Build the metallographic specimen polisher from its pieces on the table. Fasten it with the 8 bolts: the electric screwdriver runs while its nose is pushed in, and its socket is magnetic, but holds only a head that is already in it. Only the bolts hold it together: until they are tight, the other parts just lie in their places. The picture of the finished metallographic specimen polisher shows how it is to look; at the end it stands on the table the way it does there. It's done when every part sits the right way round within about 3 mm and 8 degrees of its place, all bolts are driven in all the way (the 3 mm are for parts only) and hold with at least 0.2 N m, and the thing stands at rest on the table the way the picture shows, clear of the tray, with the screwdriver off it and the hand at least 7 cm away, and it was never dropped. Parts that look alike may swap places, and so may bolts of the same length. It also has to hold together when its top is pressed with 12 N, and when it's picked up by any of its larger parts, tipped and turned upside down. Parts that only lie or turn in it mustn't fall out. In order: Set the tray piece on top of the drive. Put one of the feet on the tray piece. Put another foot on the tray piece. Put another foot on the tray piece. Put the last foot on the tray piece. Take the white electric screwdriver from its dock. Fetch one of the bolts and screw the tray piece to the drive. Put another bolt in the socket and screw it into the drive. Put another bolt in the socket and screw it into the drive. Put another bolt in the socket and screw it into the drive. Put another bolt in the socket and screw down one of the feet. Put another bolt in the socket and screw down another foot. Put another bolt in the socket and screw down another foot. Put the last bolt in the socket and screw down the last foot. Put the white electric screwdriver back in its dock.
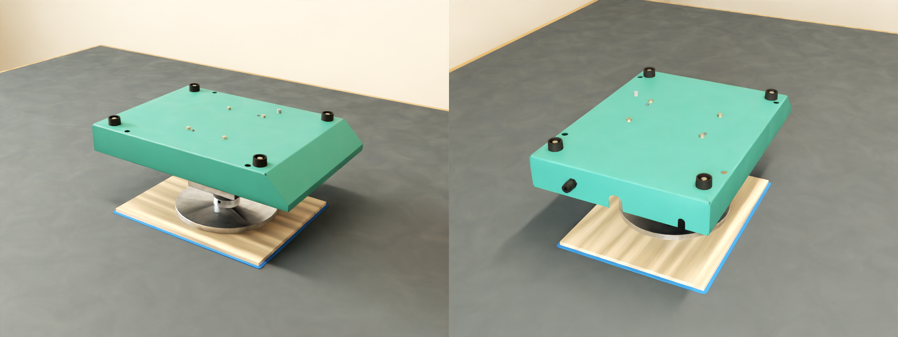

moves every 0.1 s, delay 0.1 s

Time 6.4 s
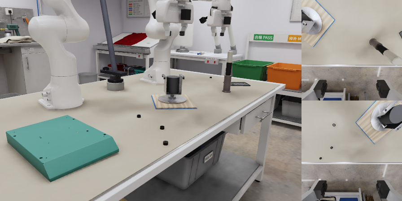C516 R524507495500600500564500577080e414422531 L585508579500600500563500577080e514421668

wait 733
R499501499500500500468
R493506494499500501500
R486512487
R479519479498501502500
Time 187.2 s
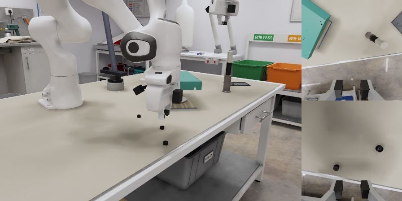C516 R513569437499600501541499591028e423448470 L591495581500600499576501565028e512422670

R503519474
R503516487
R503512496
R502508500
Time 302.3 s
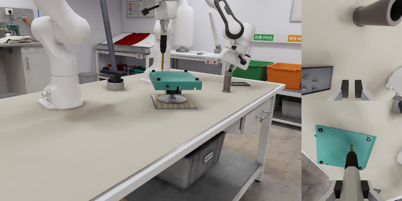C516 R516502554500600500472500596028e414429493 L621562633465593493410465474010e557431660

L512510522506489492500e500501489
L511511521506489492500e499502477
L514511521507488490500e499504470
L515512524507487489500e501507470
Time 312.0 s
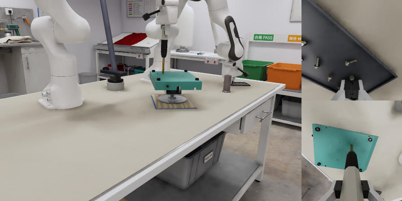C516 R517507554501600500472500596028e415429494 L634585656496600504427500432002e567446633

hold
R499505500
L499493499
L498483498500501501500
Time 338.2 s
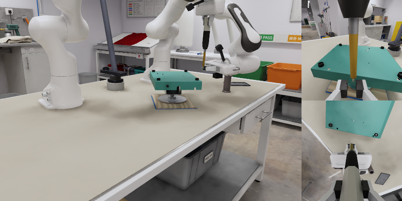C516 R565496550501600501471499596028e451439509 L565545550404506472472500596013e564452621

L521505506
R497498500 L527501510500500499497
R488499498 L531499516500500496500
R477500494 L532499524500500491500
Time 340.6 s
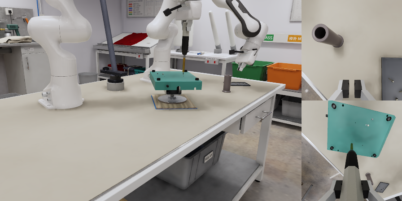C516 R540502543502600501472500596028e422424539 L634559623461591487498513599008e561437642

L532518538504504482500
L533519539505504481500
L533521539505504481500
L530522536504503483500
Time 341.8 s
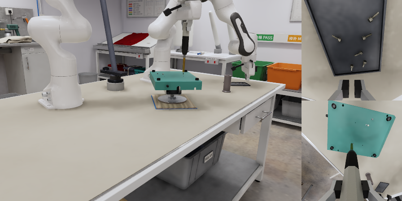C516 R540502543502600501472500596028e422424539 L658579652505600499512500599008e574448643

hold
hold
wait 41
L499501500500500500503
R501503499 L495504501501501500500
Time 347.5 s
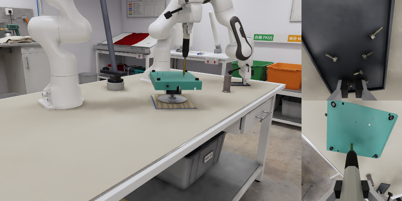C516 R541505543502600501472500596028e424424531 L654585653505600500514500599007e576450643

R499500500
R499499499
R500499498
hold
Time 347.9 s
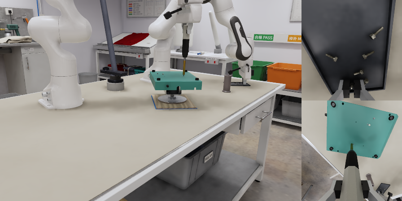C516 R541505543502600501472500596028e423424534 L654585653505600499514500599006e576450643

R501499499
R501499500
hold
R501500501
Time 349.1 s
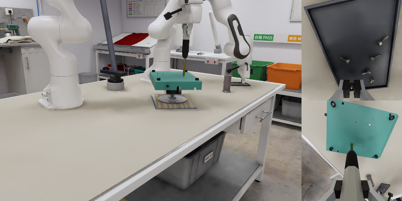C516 R541506543502600501472500596028e424424531 L650583649505600500514500599006e573447642

R501500500 L501504500500500500505
hold
hold
hold
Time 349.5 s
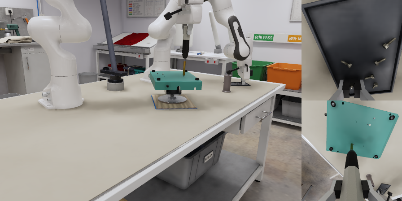C516 R541506543502600501472499596028e424424529 L650585649505600500514500599006e574448642

hold
R500500500
hold
hold
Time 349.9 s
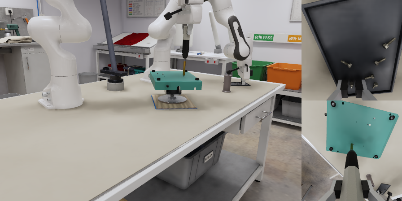C516 R541506543502600501472500596028e424424529 L650585649505600500514500599011e574448642

hold
L502494500
L505488499500500500497
L508487498500500500507
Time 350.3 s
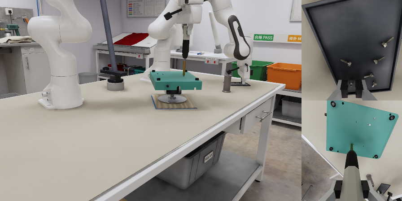C516 R541506543502600501472500596028e424424530 L650584649505600500514500599011e574448642

L508493498
L507496499
L504498499
L503498499
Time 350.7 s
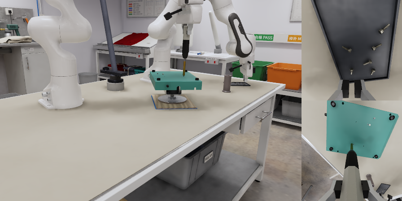C516 R541506543502600501472500596028e424424530 L654580648505600500514500599008e572447642

hold
hold
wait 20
R500501500 L501504500500501499500
R499502500 L501509500500502499500
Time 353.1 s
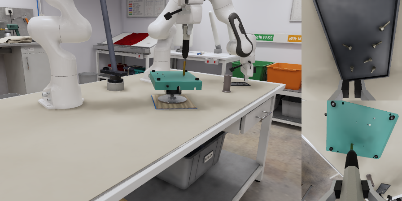C516 R541506543502600501472500596028e424424530 L654580648505600500514500599008e572447641

R499504500 L500512501
L500510501500501500500
R500505500 L501506500
R499506500 L501503499
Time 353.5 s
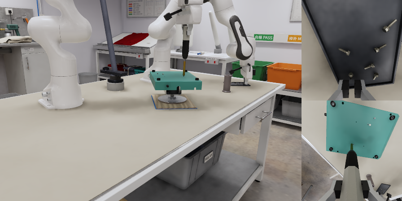C516 R541507543502600501472500596028e424424530 L655584648505600499517500599008e575449641

R500505499 L500502500
hold
R500504500 L500501500
hold
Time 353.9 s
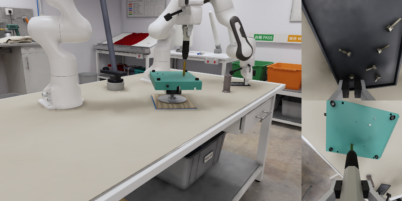C516 R541507542502600501472499596028e425424527 L655585648506600499517500599008e575450641

R499504501
R498505501
hold
R498504500
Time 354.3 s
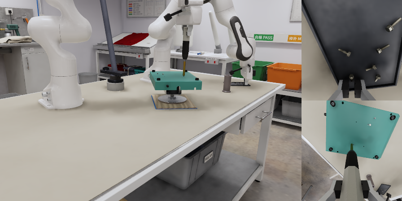C516 R541507543502600501472500596028e425424528 L655585648506600499517500599008e576450641

R499504499
hold
hold
R499504501
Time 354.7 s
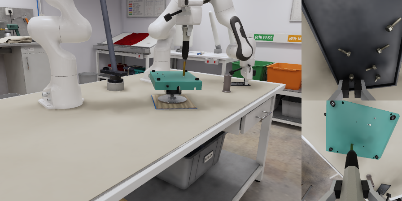C516 R541507543502600501472499596028e425424528 L655585648506600499517500599008e576450641

hold
R499504500
hold
hold
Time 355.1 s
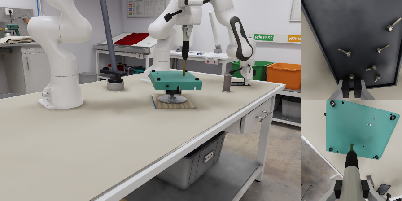C516 R541507543502600501472500596028e425424528 L655585648506600499517500599008e576450641

R499504500
hold
hold
R499504500
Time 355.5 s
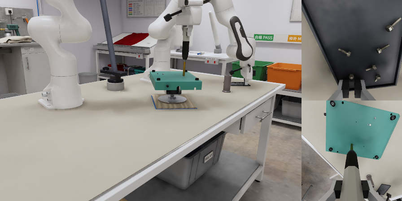C516 R541508543502600501472500596028e425424528 L655585648506600499517500599008e576450641

hold
R499505500
hold
R498504500
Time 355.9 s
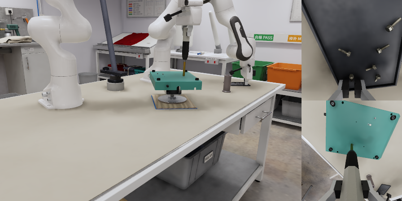C516 R541508543502600501472500596028e425424527 L655585648506600499517500599008e576450641

hold
R499504501
hold
hold
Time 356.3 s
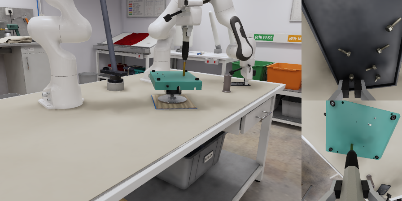C516 R541508543502600501472500596028e425424528 L655585648506600499517500599008e576450641

R499504500
hold
R499504500
hold
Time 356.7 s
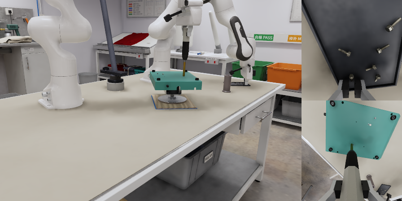C516 R541508543502600501472500596028e425424527 L655585648506600499517500599008e576450641

R499504500
hold
hold
hold
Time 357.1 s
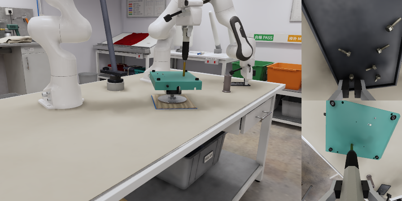C516 R541508543502600501472500596028e425424527 L655585648506600499517500599008e576450641

R499504500
hold
hold
R499504500
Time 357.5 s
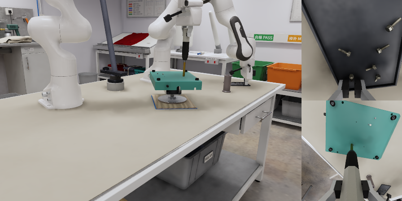C516 R541508543502600501471500596028e425424527 L655585648506600499517500599008e576450641

hold
R499505500
hold
hold
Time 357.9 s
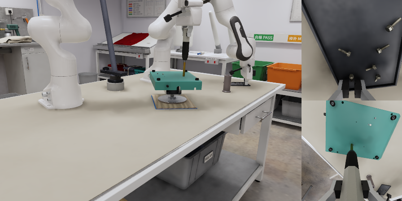C516 R541508543502600501472500596028e425424526 L655585648506600499517500599008e576450641

hold
hold
R499505501
Re501500501
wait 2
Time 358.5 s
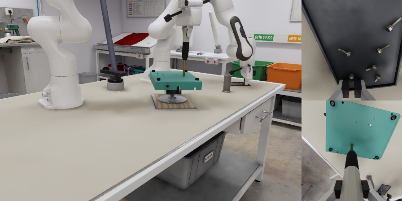C516 R541508543502600501472500596028e425424527 L655585648506600499517500599008e576450641

hold
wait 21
R499501500 L500501500
R499495500
R499485500 L500501500
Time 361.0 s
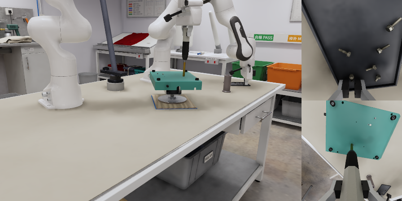C516 R541508543502600501472500596028e425424528 L655585648506600499517500599008e576450641

R500475500 L501501500500500500497
R509471503
R521475507500500499500e520505451 L500500500
R534483508
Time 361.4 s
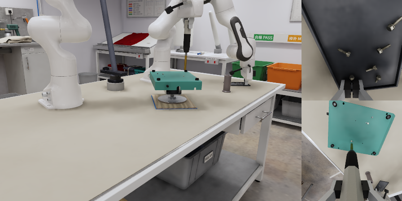C516 R542500543502600501471500596028e423424533 L655585648505600499517500599003e576450641

R544492512
R544499511501500500500
R537500513
R525502509500500498500
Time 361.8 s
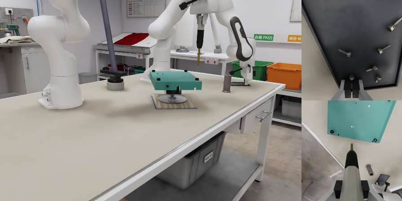C516 R559495548503600501472500596028e442433511 L655585648506600500517500599003e576450641

R513505505 L500500500
R505505501
R502503501
L499492499
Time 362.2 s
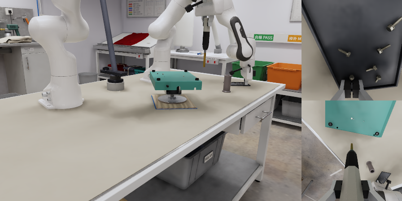C516 R565497550504600501472500596028e449437510 L655585648506600499517500599003e576450641

R501500500 L497482497499499501500e488489498
L489474487498498506500
L477473474497497512500
L469473465497496515500
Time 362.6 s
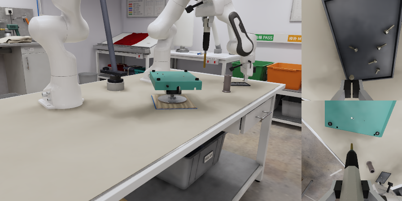C516 R565498550504600501472500596028e450438510 L652578644500600497515503599003e571446641

L467474461497495517500
L465476460497495519500
L464477459496495519500
L463478459496495519500
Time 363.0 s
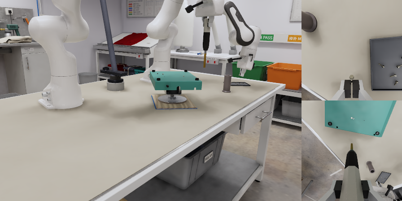C516 R565497550504600501472500596028e450438510 L638567629477597492506510599003e562439641

L464479459497496520500
L464482459497496520500
L464484457497496520500
L464485458498495520500
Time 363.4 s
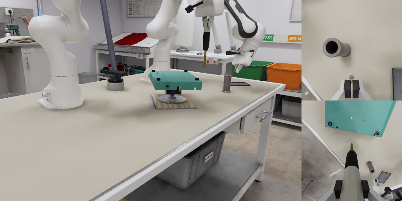C516 R565497550504600501472500596028e450438510 L623559611453587485495515599003e558436641

L464486458498496521500
L463488458498496521500
L463491457498496520500
L463493456498496520500
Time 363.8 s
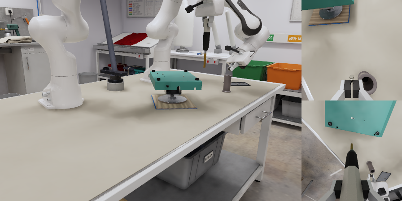C516 R565497550504600501472500596028e450438510 L608553594432570479485514598003e559438638

L462494456499497521500
L462496457499498521500
L462498459499498520500
L464501459499497520500
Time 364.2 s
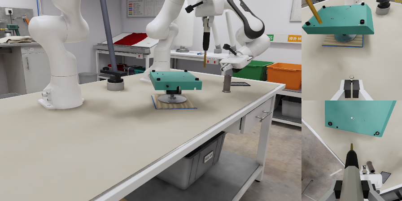C516 R565497550504600501472500596028e450438510 L593551576416549475477510597003e561442632

L465504458500497521500e510523478
L466507459500498520500
L467508462500499518500
L470505471499499514500
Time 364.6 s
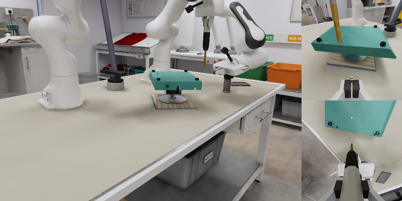C516 R565497550504600501472500596028e450438510 L578553559407524473472503596003e565451624

L472502481499499509500
L477498488
L481498492
L487497495
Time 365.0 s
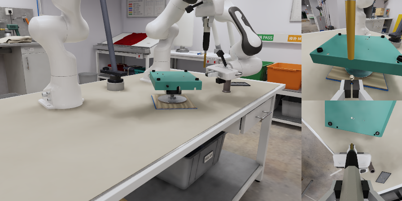C516 R565497550504600501472500596028e450438510 L568553551405514472472500596003e565455620

L492499498
L497499499
L498499500
hold
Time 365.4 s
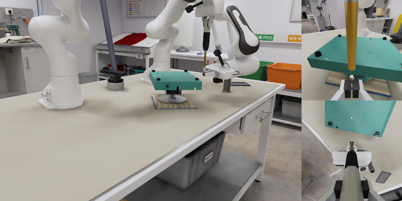C516 R565497550504600501472500596028e450438510 L565553550405514472472500596003e564453620

L499500500
hold
hold
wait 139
L500497500
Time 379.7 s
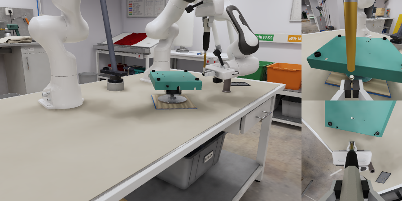C516 R565497550504600501472500596028e450438510 L565553550405514472472500596003e564453620

L501493500
L501491499
L501493500
L500494500
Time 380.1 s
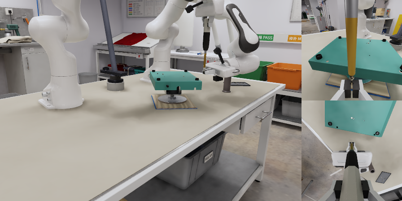C516 R565497550504600501472500596028e450438510 L565550550405514472472500596003e563452621

L500495500
L500495499
L500496500
L500495500
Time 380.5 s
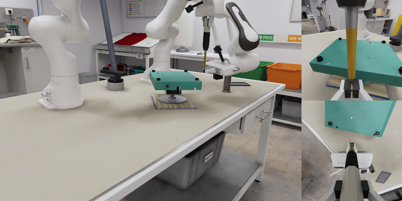C516 R565497550504600501472500596028e450438510 L565548550405514472471500596003e562450621

L500495499
L500495499
L500495499
hold
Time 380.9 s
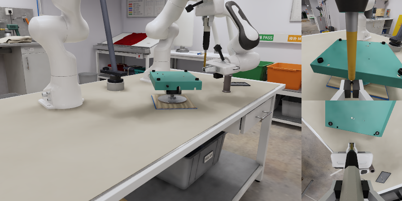C516 R565497550504600501472500596028e450438510 L565547550405514472472500596003e562450622

L501497499
L501498500500500501500
L501498501
L500498502
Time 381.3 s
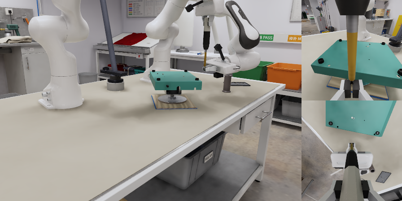C516 R565496550504600501472501596028e449437510 L565546550405514472472500596003e562449622

L499497501
L499497500
L498497499
L499498499500500501500
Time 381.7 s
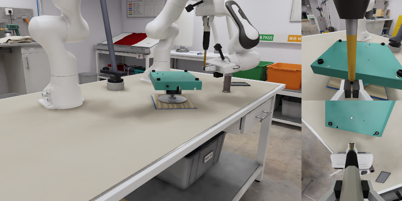C516 R565497550504600501472500596028e450438510 L565546550405514472472500596002e562449622

L500497498499500502500
L501497499499500503500
R500503500 L500497500499500504500
L500497501499500506500
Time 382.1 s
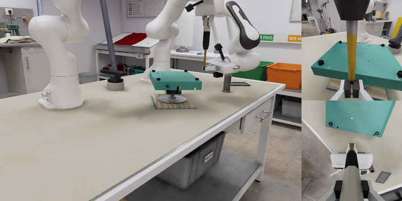C516 R565496550504600501472500596028e450438510 L565545550405511472472500596003e562450622

R500504500500500500500 L499498501498499506500
L499498501498499505500
L499498500499500504500
L500501500
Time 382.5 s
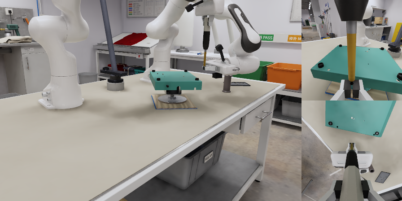C516 R565496550504600501471500596028e450438510 L564545550404503471471500596003e564452622

L500503499
L500502500
L500500500
hold
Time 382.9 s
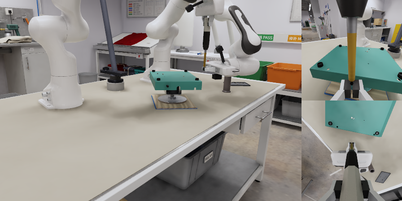C516 R565497550504600501471500596028e450438510 L564546550404502472472500596003e565453621

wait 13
L500499500500500501511
hold
hold
hold
